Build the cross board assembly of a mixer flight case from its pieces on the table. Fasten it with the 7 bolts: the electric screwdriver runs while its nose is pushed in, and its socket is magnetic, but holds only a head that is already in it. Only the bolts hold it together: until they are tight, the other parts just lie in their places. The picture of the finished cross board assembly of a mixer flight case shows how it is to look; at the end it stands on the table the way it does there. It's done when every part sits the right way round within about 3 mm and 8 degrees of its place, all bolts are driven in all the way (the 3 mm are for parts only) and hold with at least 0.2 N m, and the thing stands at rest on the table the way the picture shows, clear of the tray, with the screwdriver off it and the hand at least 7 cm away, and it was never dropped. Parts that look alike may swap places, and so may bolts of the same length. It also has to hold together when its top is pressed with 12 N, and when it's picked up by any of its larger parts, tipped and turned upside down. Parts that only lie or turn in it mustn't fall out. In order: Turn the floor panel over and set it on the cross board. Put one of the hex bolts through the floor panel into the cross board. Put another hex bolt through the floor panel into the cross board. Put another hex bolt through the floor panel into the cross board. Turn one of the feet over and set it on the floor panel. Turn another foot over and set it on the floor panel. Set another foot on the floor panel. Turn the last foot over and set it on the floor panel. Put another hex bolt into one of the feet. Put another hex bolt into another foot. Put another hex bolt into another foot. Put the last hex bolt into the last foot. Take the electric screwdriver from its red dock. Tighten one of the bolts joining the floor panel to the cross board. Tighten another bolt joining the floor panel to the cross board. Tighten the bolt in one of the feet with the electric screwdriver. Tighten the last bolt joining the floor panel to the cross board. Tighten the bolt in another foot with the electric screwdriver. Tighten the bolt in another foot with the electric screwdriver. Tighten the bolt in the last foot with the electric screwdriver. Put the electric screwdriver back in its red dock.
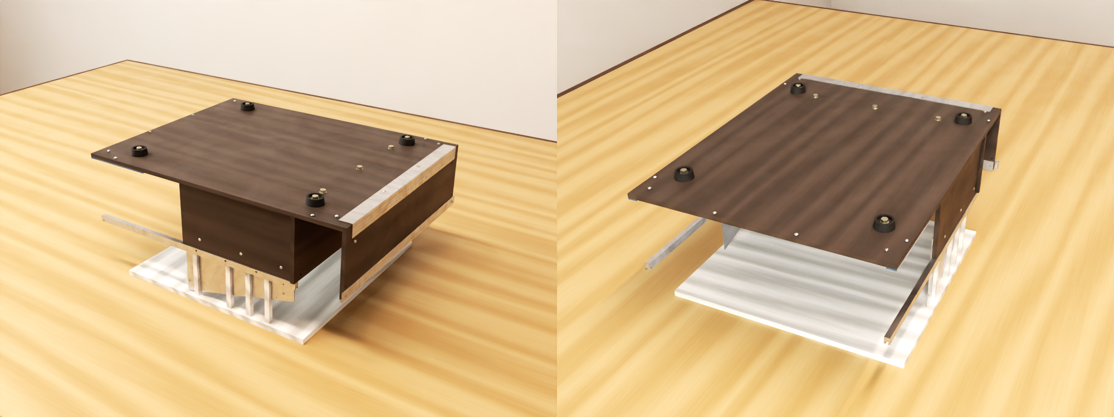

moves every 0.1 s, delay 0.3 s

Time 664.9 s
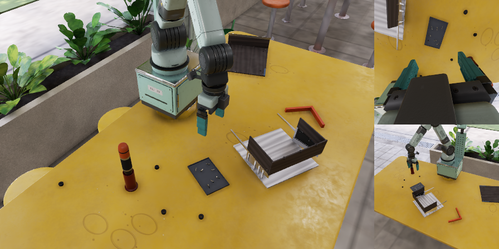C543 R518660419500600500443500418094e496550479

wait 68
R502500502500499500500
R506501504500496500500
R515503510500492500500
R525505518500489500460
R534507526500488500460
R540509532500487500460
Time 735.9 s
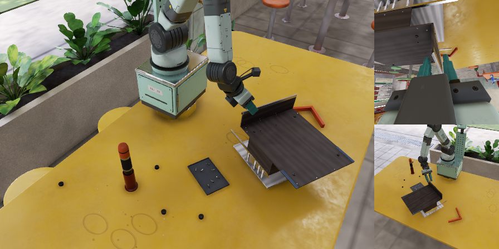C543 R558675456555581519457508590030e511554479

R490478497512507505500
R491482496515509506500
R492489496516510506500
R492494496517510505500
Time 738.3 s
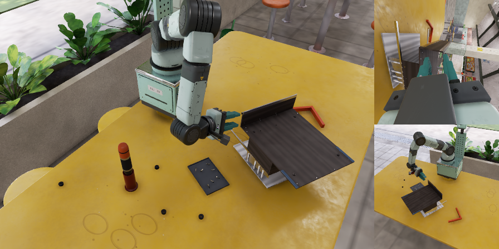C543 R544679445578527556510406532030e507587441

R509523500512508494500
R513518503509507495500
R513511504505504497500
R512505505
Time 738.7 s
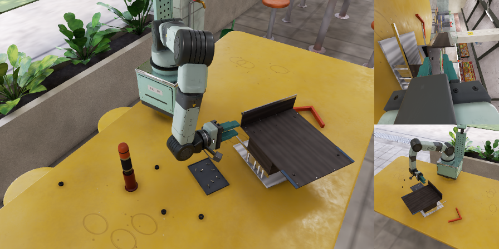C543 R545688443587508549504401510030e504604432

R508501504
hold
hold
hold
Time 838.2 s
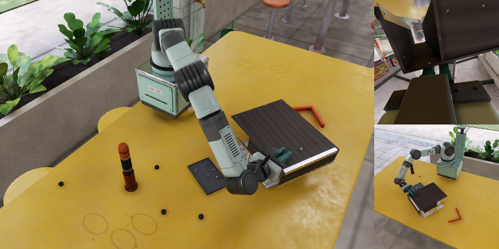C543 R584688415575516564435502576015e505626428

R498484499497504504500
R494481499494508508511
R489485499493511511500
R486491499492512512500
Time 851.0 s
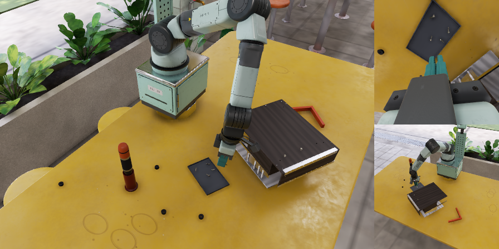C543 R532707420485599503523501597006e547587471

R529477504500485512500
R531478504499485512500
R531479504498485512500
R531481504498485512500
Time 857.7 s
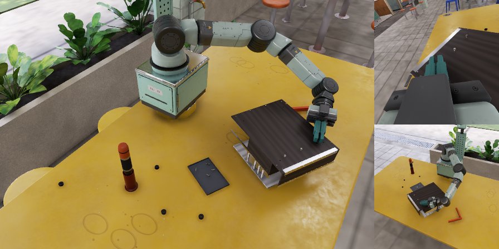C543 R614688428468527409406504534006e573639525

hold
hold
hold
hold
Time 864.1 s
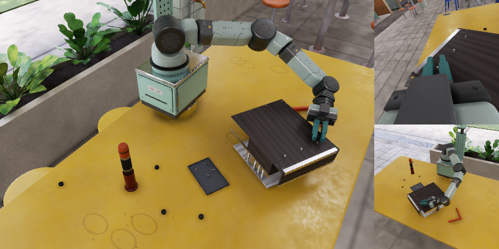C543 R614686428468529410406504535015e573636525

R468491486516507492500
R465495485516507492500
R464498484516507491500
R461501482516507491500
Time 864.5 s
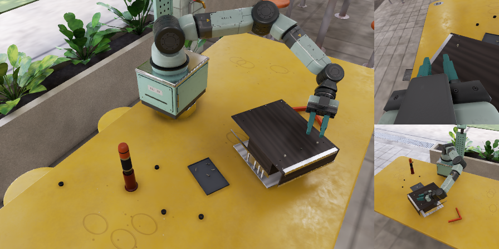C543 R605677424464548420410504543032e572617523

R462504483516507491500
R459505481516508490500
R460507482515507489500
R459509481515507489500
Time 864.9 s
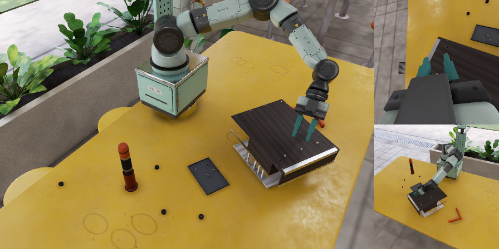C543 R591676417465569437415504552032e567600513

R460510481515507489500
R460511481514507488500
R460512481514507488500
R460513481513507488500
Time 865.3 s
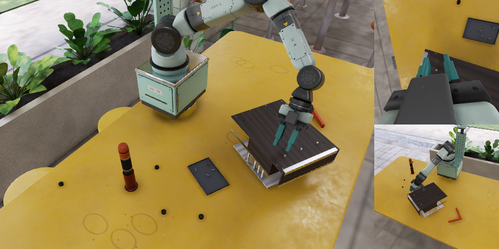C543 R574679409470586457421503561032e558586496

R461515481513507488500
R461516481513507487500
R460517480513507486500
R462518481512507486500
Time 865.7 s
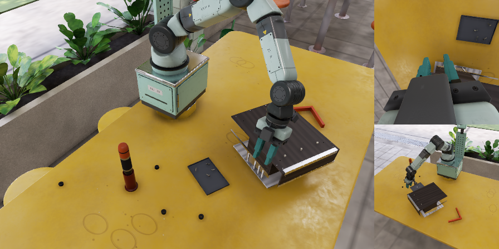C543 R559683402481595476428503569032e544580476

R463520481512507486500
R464521482512507486500
R465522482511507486500
R466524482511507485500
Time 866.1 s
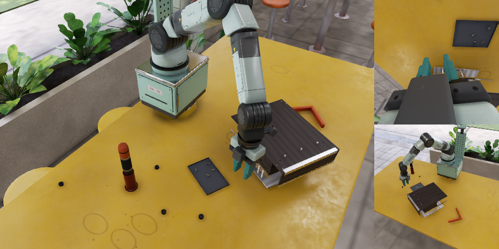C543 R541691393500600497436502577032e527581456

R468526483510507485500
R470528484509507485500
R475530486509507485500
R479531489508506486500
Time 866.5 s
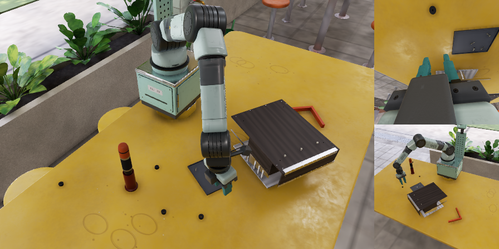C543 R527700385520597512445501583032e509590440

R487528492506505488500
R492524495505504491500
R495517498503503494500
R499510499502502497500
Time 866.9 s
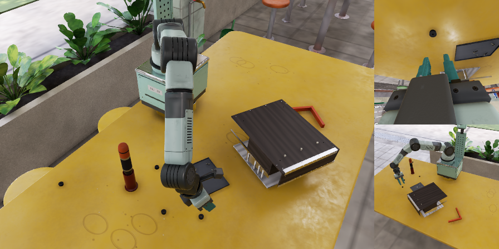C543 R516712379541589522453500588032e492608429

hold
R500501500500500500500
hold
hold
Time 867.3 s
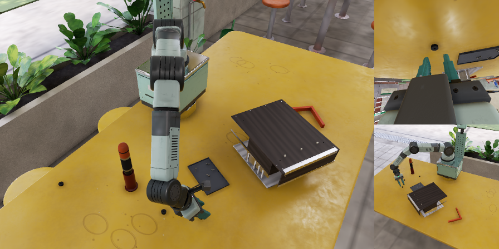C543 R514719378550583524457500590032e485618426

hold
hold
hold
hold
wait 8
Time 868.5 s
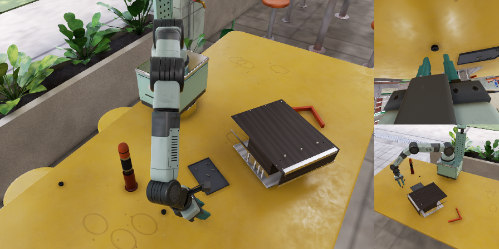C543 R514720378550583524457500590032e485619426

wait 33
R500501500500500500495
R500504500
R500508500
R501511500
R501512500
R500510500
R500505500
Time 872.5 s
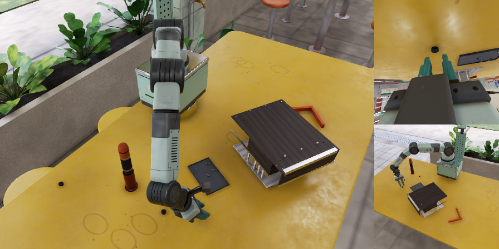C543 R514721378550583524457500590027e485620426

R500502500
hold
hold
R500500500500500500487
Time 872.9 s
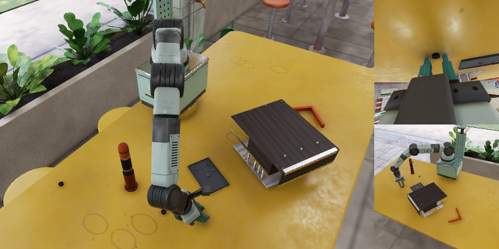C543 R514725378550583524457500590027e485623425

hold
hold
hold
hold
hold
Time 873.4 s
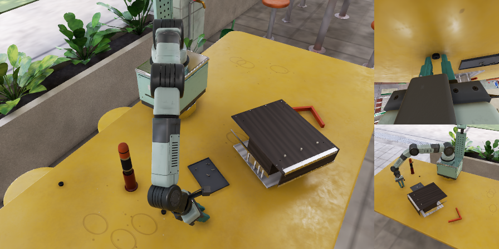C543 R514725378550583524457500590018e485623425

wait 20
R500499500499500502500
R501499500498500505500
R502499500495500511500
R501500501493500515500
R502500501492500517500
R501502501492500518500
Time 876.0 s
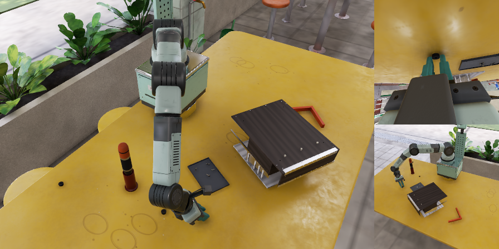C543 R514725378548585523457500590017e487622426

R502501500491500518500
R501501500491500518500
R501502501492500518500
R501502501493499516500
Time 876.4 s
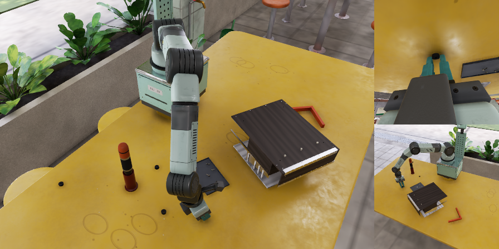C543 R515725378527595513457499590017e499613429

R502502501495500510500
R503501501
R505502502
R505502502
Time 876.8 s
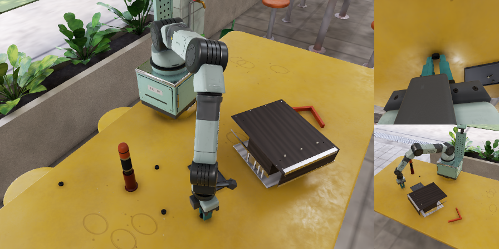C543 R515726378506600503457500590017e515609434

R505502503
R505503503
R505502502501500500506
R504502502
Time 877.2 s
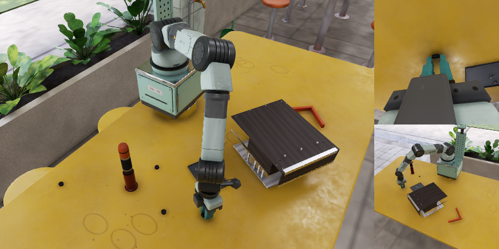C543 R516726379499600500457500590017e518609436

R504502502
R504502502
R504503502
R503503502500499499515
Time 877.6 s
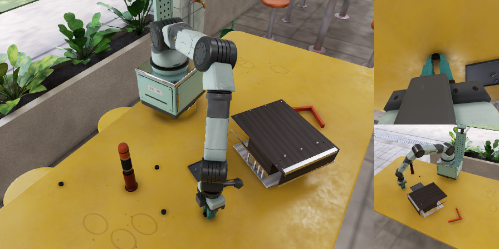C543 R518727380499600500457499590017e520609436

R502502501500499499510
R500501500
hold
hold
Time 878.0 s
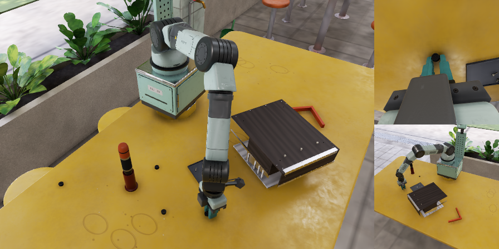C543 R520727380500600500457500590018e520610437

hold
R500500500
hold
hold
hold
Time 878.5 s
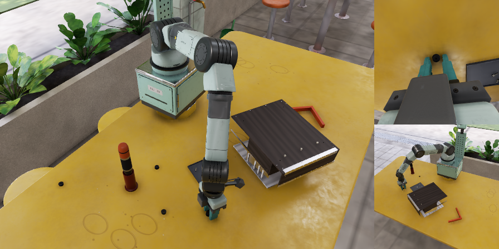C543 R520728380500600500457500590027e520610436

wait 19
R499499499
R498498499
hold
R499499500500500500473
R500500500
hold
hold
hold
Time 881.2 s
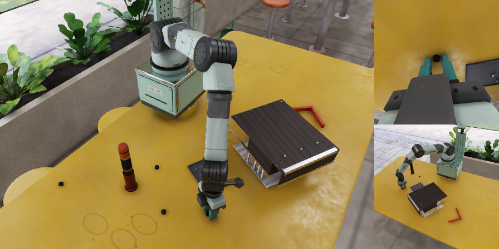C543 R519727380500600500457500590027e519609436

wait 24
R500499500
R501494501
R503487502500499500500
R510477505500496500500
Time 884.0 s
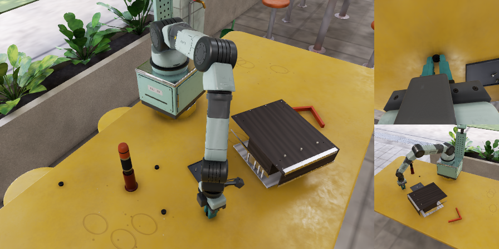C543 R519727380500600500457500590016e519609436

R519468509500493500500
R529465514500492500500
R534465517500491501500
R538468519500491500500
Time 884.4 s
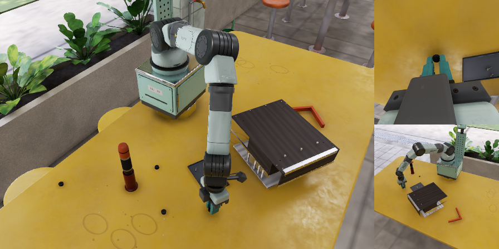C543 R522720382500600500453500588016e520605438

R540470520501491500500
R542472521501491500500
R542473521500491500500
R543474522500491500500
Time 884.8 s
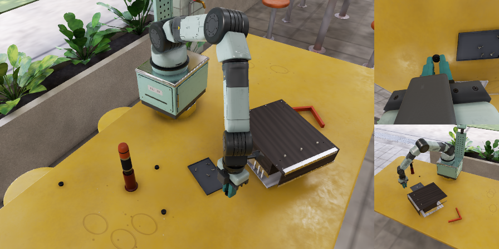C543 R536706389500600500443501582016e527593447

R544475522500491500500
R545477522501490500500
R544479522500490500500
R542485521500490500500
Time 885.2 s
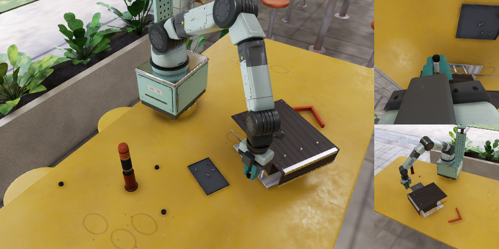C543 R554695398500600500432500574016e534586457

R539491520500490500500
R530501515501491500500
R520508510500493500500
R509511505
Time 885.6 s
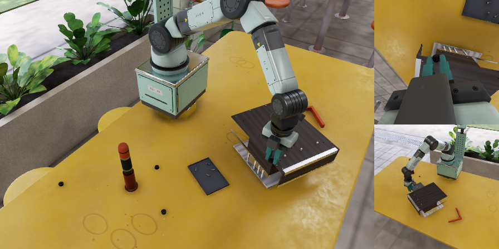C543 R571687407500600500423500563016e540583466

R504509502
hold
hold
R500500499500499500500
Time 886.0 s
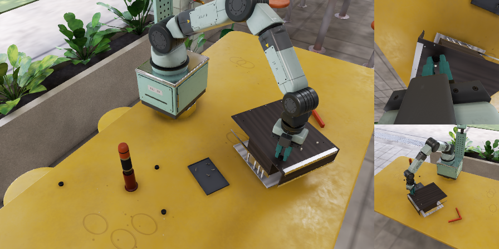C543 R579690411500600500418500557016e544585469

hold
R500500500
hold
hold
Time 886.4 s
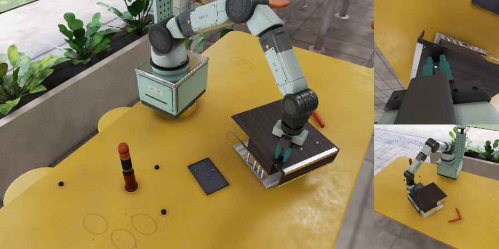C543 R579691411500600500417500556016e544586468

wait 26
R500501500
R499502500
R499503500
R500503500
R500502500
R500502500
hold
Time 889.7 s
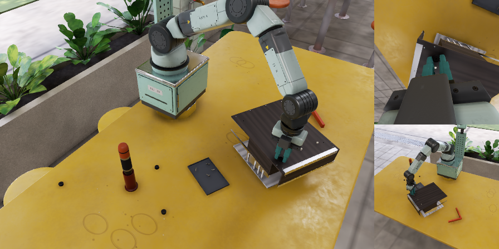C543 R579692411500600500417500556016e544586468

hold
hold
hold
hold
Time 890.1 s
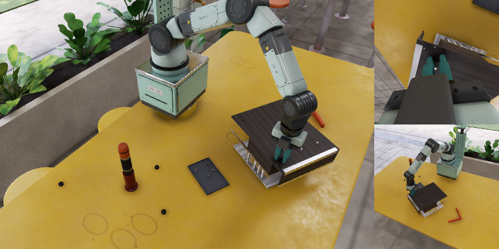C543 R579692411500600500417500556016e544587468

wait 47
R500500500500500500515
R500500500500500500509
hold
hold
hold
hold
R500499500
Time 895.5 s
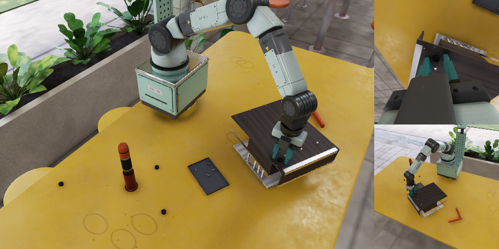C543 R579692411500600500417500556026e544587468

R498494499501500500500
R493489498502500499500
R481487495505500496500
R468489493509501494507
R456497489512502492500
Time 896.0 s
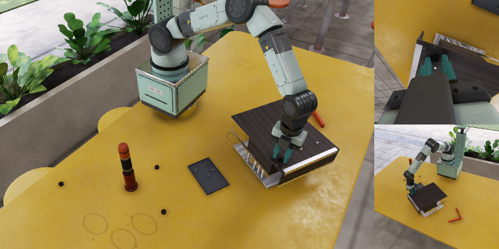C543 R578691411500600501417499556025e544586468

R452504488513502491500
R447509487513504490500
R449510488512506490500
R449512487511507491500
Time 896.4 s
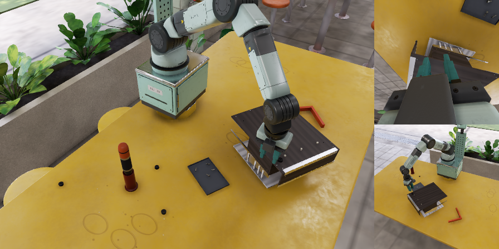C543 R564688407509599514418499557032e534582461

R448514486510508492500
R450515486509508492500
R450515486508509492500
R450515485507510493500
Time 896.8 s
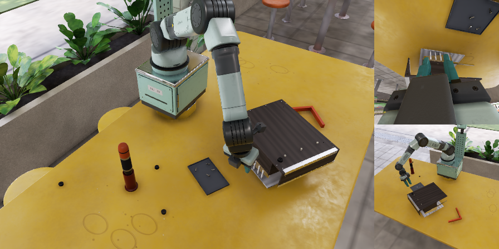C543 R546692402522594527422500563032e517584447

R450517485506510494500
R451518485504510495500
R449519484503510496500
R451520484502510498500
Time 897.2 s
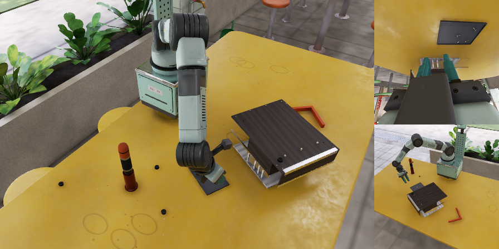C543 R522699395537586534432500574032e500592437

R452522485501511499500
R453523485500511500500
R457523486500510500500
R465523488500508500500
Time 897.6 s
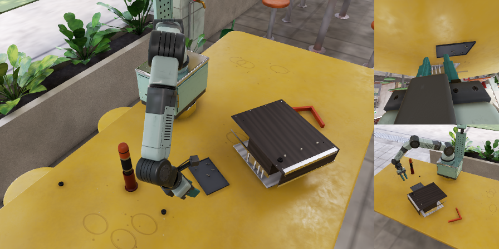C543 R502707389546583532443500582032e486602430

R474521492500506500500
R484516495
R492510497499502500500
R498504498
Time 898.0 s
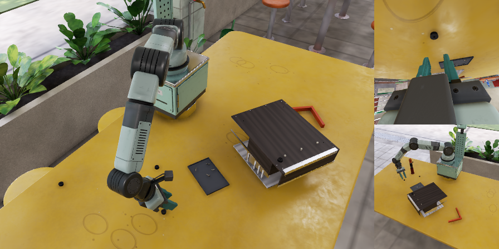C543 R486716383550583526455500589032e474613427

hold
hold
hold
Re497499501
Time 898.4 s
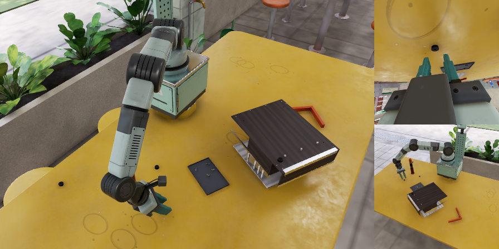C543 R482720382551583524457500590032e471618427

hold
hold
hold
hold
hold
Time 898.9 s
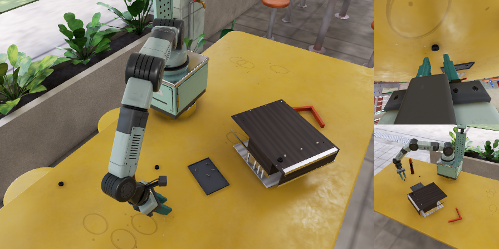C543 R482720382551583524457500590032e470617427

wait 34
R500501500500500500495
R500504500
R500507500
R500511500500500500506
R499512500
R499510500
R500505500
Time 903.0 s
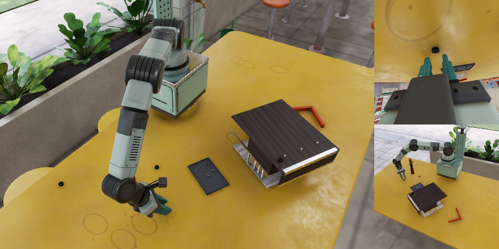C543 R482722382551583524457500590027e470619427

R500502500
hold
hold
R500500500500500500487
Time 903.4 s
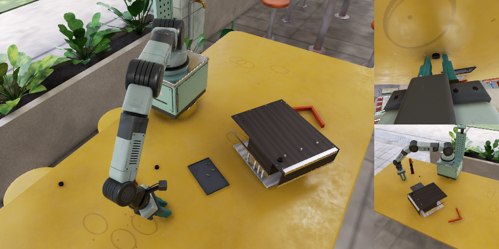C543 R482725382551583524457500590028e469622426

hold
hold
hold
hold
R500500500500500500496
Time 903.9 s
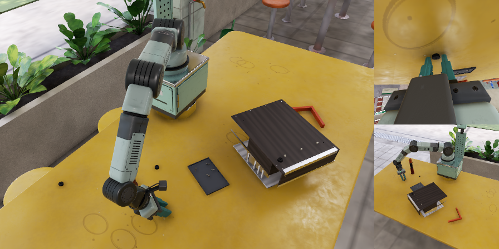C543 R482725382551583524457500590018e469622426

hold
hold
hold
Re497500501
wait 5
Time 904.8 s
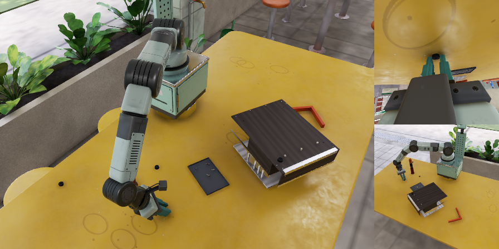C543 R482725382551583524457500590017e469622426

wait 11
R500500500500500501500
R500499500499500502500
R501499500497500506500
R501499500495500512500
R502500501493500516500
R502501501492500518500
R501501501491500518500
